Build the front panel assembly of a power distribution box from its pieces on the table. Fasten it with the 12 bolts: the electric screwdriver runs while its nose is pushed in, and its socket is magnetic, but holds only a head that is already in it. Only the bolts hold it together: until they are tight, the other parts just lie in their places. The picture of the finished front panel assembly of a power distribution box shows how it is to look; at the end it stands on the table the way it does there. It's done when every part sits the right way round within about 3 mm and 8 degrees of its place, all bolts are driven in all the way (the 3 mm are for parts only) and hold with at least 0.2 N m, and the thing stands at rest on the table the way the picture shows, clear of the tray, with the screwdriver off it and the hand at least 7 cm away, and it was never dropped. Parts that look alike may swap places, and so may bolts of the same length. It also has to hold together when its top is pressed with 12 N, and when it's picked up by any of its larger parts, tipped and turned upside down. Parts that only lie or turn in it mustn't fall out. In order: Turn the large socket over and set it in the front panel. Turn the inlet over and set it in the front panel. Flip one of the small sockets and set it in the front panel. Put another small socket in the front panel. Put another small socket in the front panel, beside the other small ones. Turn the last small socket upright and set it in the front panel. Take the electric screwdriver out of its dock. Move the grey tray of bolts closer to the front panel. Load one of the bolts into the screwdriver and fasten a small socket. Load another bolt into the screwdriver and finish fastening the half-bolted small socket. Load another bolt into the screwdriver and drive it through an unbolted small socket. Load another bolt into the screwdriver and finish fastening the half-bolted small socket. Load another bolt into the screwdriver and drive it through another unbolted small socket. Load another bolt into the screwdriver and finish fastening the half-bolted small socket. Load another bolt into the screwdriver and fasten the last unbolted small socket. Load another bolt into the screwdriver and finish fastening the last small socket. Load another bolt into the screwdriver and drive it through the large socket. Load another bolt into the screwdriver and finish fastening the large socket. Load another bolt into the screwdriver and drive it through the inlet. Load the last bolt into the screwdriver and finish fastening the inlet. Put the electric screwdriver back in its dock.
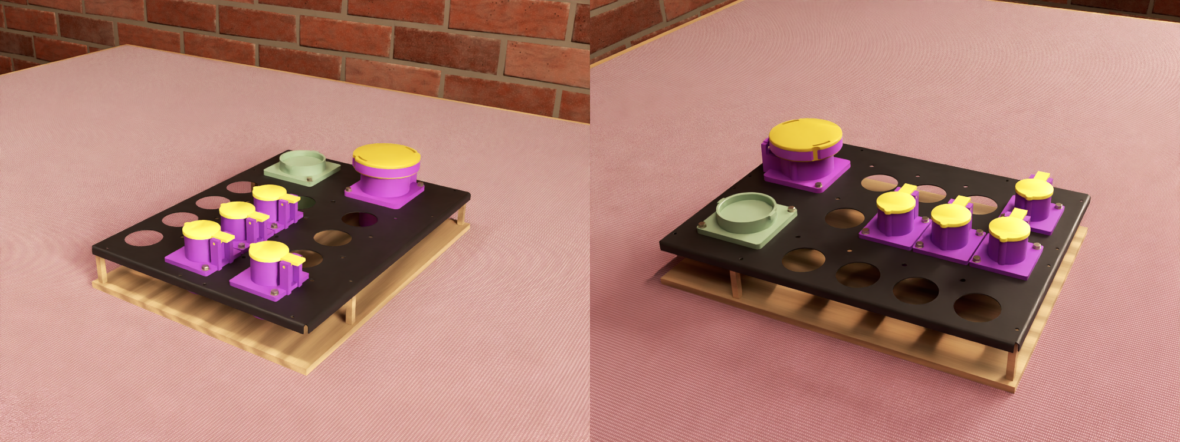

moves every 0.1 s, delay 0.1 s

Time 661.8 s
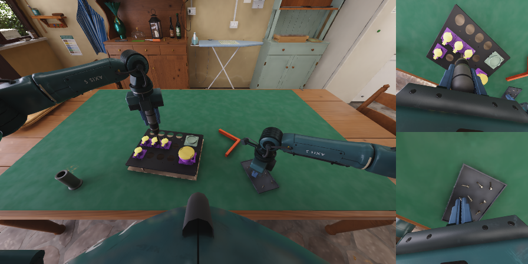C544 R558635323504600496563500578002e613559282 L452587353500600500597500526035e396537303 E500544

hold
hold
hold
hold
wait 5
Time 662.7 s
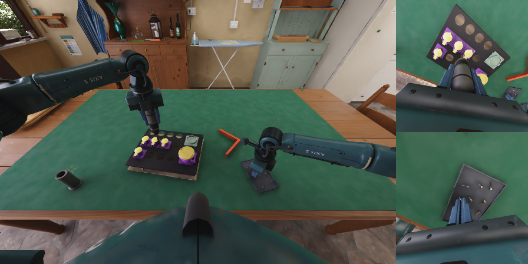C544 R558635323504600496563500578002e613559282 L452587353500600500597500526035e396537303 E500544

hold
hold
hold
hold
hold
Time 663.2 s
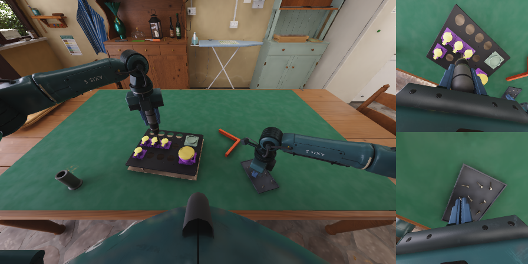C544 R558635323504600496563500578002e613559282 L452587353500600500597500526035e396537303 E500544

hold
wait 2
L500500499
L499502499
L499503500
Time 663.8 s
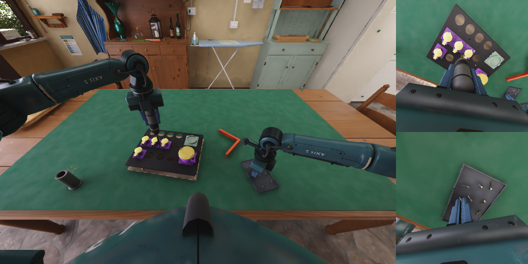C544 R558635323504600496563500578002e613559282 L452587353500600501597500526035e396538303 E500544

L500502500
L501501500
L501501499
L500501499
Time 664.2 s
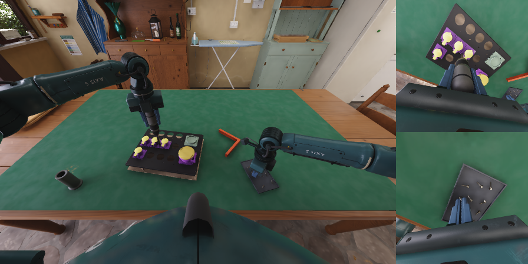C544 R558635323504600496563500578002e613559282 L452588353500600500597500526035e396538303 E500544

L499501500
L500501500
L500502500
L500502500
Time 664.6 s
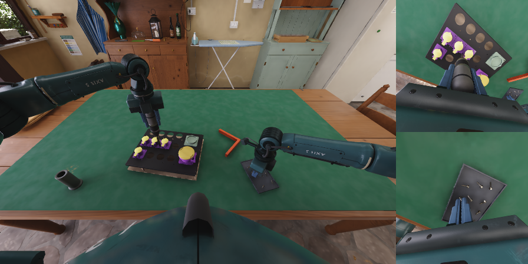C544 R558635323504600496563500578002e613559282 L452589353500600500597500526035e396539303 E500544

L500501500
L500501500
L500501500
L500501500
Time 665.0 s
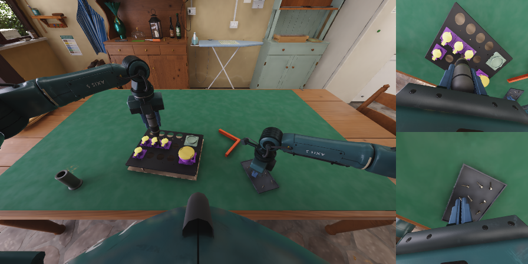C544 R558635323504600496563500578002e613559282 L452591353500600500597500526035e396539303 E500544

L500501500
L500501500
L500499500
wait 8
L500501500
L500504500
L500505501
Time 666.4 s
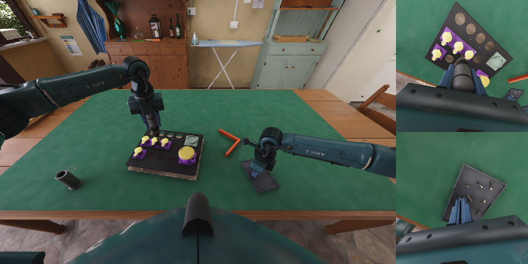C544 R558635323504600496563500578002e613559283 L452591353500600500597500526035e396539303 E500544

L500506501
L500506500
hold
hold
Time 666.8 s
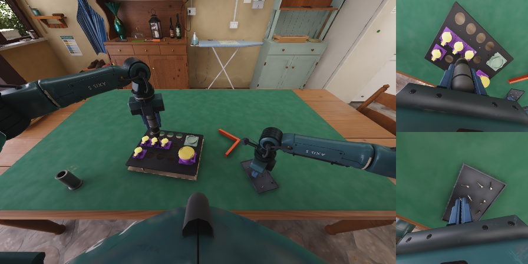C544 R558635323504600496563500578002e613559283 L452592353500600500597500526035e396540303 E500544

hold
hold
L500505500
hold
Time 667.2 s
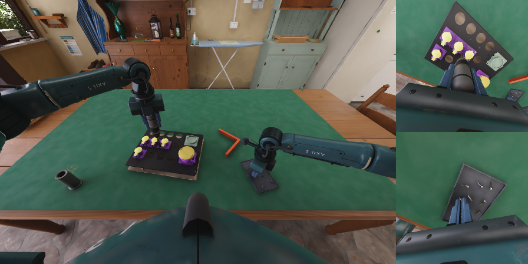C544 R558635323504600496563500578002e613559283 L452592353500600500597500526035e396540303 E500544

hold
L500505500
hold
hold
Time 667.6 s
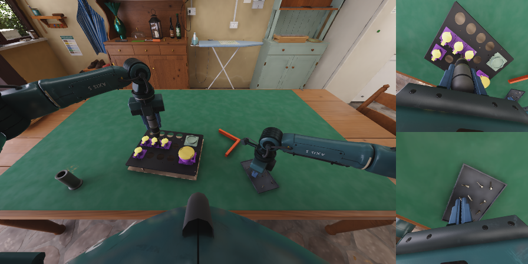C544 R558635323504600496563500578002e613559283 L452592353500600500597500526035e396540303 E500544

L500505500
hold
L500505500
L500505500
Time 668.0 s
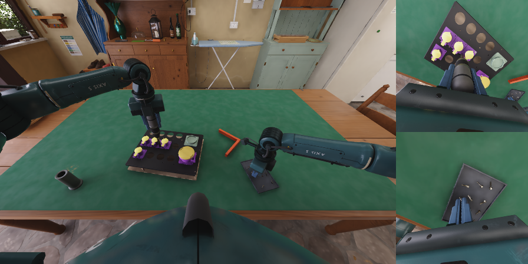C544 R558635323504600496563500578002e613559283 L452592353500600500597500526035e396540303 E500544

hold
L500505500
hold
L500505500
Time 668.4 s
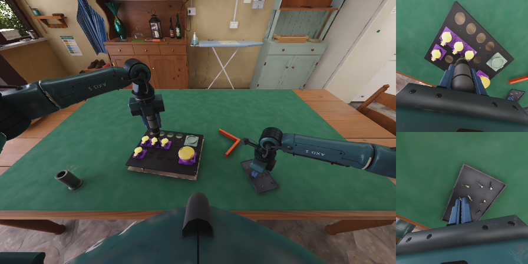C544 R558635323504600496563500578002e613559283 L452592353500600500597500526035e396540303 E500544

hold
L500505500
hold
L500505500
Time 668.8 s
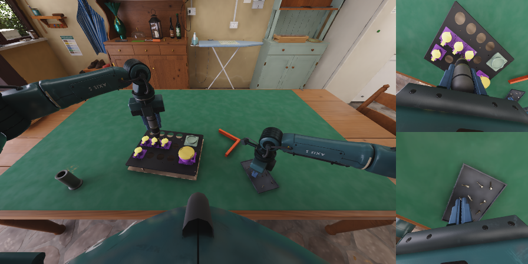C544 R558635323504600496563500578002e613559283 L452592353500600500597500526035e396540303 E500544

hold
L500505500
hold
hold
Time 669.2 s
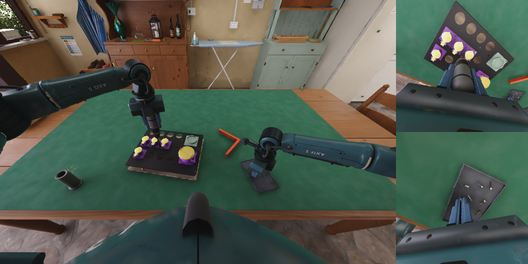C544 R558635323504600496563500578002e613559283 L452593353500600500597500526035e396540303 E500544

hold
hold
hold
L500506500
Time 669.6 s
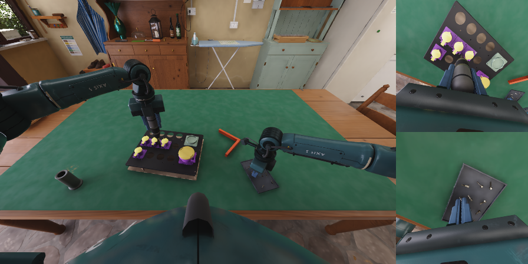C544 R558635323504600496563500578002e613559283 L452593353500600500596500527035e396540303 E500544

L500505500
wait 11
L500504500
R500498500 L500503500
R499495500500499501500 L500500500
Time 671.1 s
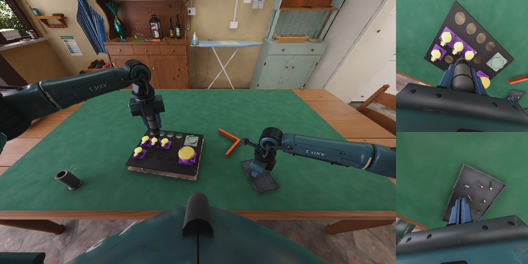C544 R558635323504600496563500578002e613559283 L452593353500600500597500526035e396540303 E500544

R497492500499497503500 L500497500
R495491499499494505500 L500493500
R493490498499491509500 L500486500
R491488496498487513500 L502476499
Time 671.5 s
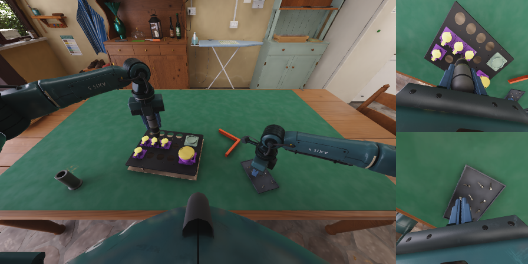C544 R556631323499600495558504581002e615557280 L452591353500600500597500526035e396539303 E500544

R488489495498483517500 L508472495501501499500
R485491496499481520500 L514473492501501497500
R484491496501480521500 L522474487501502496500
R484491495503479522500 L529476482501503495500
